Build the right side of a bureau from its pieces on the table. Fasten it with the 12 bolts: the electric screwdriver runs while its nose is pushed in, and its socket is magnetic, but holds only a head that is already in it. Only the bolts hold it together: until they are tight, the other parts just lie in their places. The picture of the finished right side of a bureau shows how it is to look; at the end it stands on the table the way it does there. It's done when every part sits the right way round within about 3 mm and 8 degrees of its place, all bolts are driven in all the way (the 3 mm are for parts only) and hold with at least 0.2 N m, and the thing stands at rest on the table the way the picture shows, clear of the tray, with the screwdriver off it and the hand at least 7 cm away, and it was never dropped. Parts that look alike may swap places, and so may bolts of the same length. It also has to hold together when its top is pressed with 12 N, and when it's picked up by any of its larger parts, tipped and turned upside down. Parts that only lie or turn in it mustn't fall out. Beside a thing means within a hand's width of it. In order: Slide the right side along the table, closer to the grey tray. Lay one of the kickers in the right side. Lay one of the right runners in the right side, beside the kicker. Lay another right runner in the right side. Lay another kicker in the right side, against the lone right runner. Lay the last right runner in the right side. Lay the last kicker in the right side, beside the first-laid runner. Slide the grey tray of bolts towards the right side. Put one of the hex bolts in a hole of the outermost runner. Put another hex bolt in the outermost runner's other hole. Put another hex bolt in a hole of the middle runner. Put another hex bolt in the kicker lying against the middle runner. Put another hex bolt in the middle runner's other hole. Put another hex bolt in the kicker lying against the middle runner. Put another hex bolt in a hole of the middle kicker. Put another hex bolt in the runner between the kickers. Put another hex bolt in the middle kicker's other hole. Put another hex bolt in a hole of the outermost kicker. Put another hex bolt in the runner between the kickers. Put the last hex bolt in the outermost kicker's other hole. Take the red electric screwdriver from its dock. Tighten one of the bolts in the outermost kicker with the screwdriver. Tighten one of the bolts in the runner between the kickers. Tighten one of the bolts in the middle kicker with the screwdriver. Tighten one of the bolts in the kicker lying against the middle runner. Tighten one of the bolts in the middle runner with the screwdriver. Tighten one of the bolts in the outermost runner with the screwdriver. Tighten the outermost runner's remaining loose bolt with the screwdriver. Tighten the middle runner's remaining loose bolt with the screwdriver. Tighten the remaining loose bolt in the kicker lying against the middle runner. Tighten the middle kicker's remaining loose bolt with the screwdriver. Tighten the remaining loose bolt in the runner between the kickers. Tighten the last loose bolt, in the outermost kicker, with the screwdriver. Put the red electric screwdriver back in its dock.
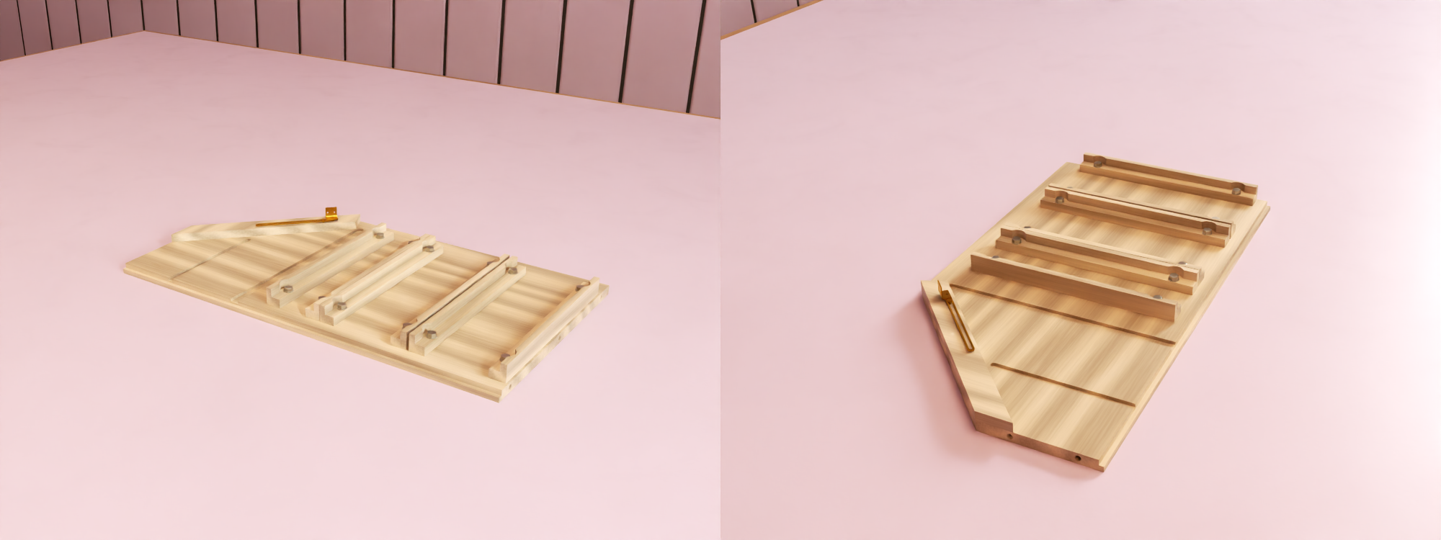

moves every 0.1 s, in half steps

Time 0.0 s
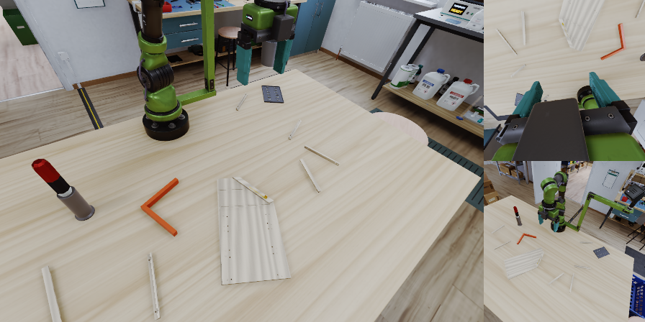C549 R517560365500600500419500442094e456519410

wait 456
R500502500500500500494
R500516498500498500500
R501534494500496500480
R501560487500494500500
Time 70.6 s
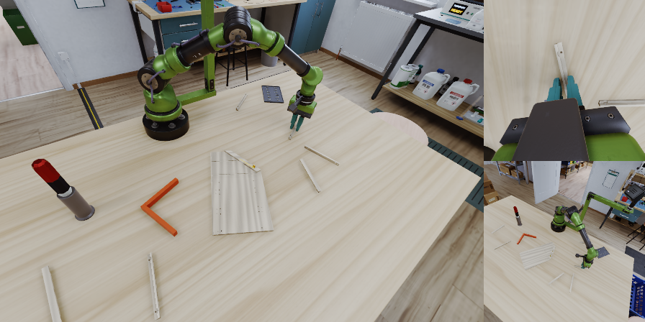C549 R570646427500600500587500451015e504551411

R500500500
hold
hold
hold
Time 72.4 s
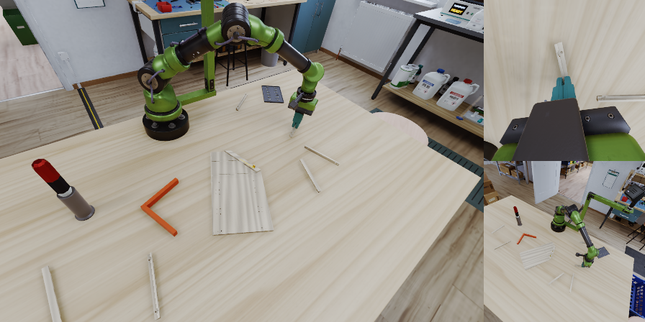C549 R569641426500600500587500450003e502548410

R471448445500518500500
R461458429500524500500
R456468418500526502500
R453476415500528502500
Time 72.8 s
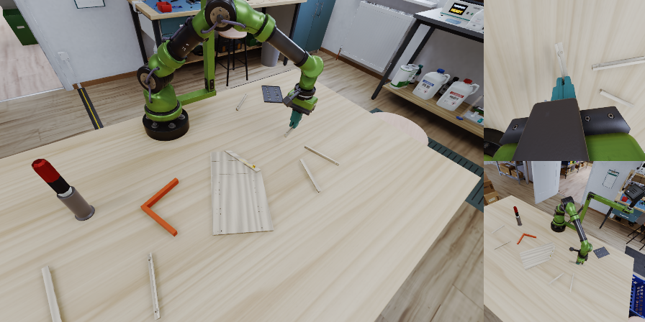C549 R562632414501600501579500438003e492539405

R451484415499528502500
R449488416498526500500
R447490416500526500500
R443492417500526500500
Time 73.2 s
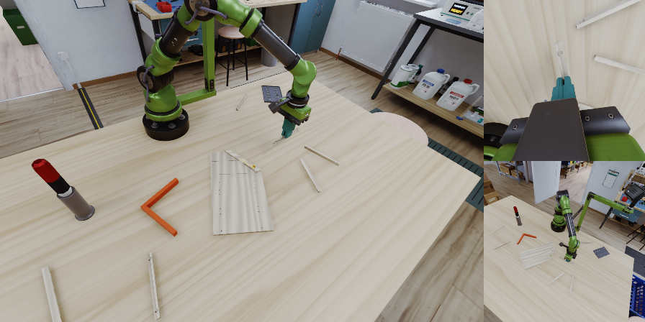C549 R550628393501600500563500422003e483533400

R442494419500526500500
R442498419500526502500
R442502419500526502500
R438504422500526500500
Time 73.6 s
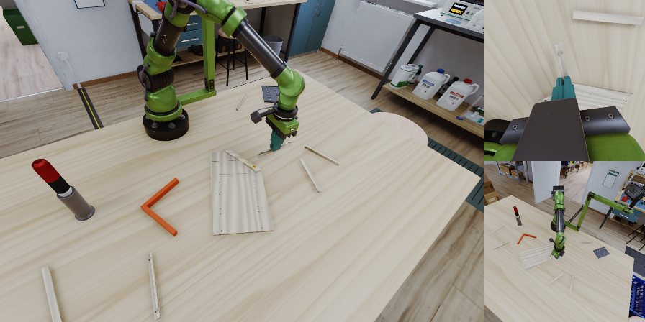C549 R539628378500600501548500412003e475530396

R436506423498526500500
R435508425498526500500
R433512427500526500500
R432516430500526500500
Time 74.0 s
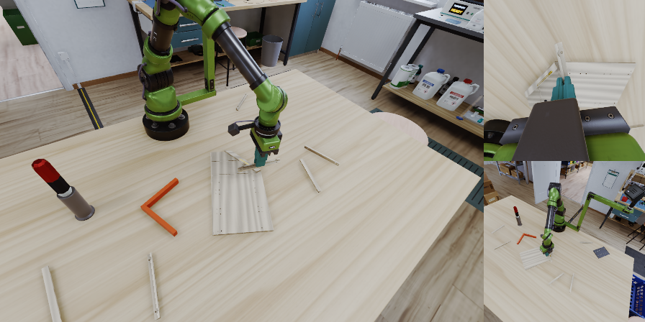C549 R525629361501600500530500405003e468528392

R435522435500524502500
R439528441500522502500
R452532456500518500500
R472530476
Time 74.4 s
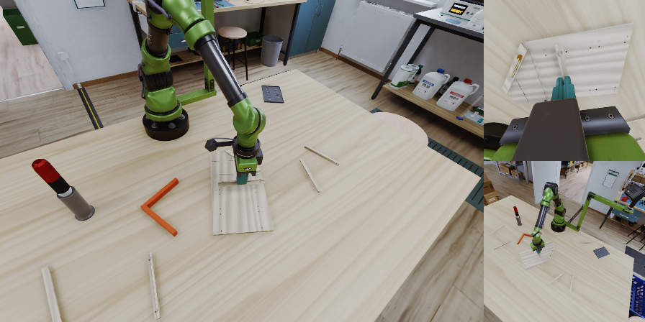C549 R511636347500600501512501401003e465529387

R490520492498504500500
R498510499
hold
hold
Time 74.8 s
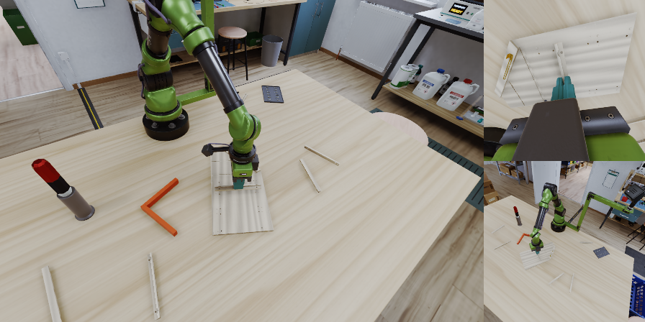C549 R509638346500600500510500400003e466530385

hold
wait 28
R500508500
R500518500
R498522500
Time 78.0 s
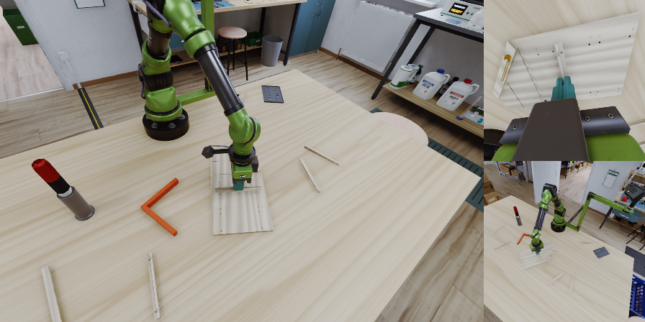C549 R509641346500600500510500400003e467531385

R500518500
R500514500
R500510500500500500514
R500506500500500500508
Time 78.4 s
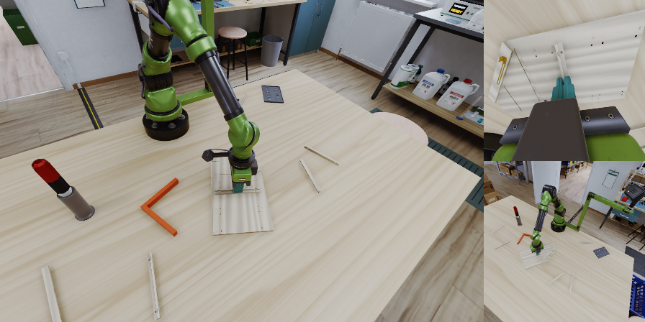C549 R509644346500600500510500400003e468532383

hold
hold
hold
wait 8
R500498500500500500506
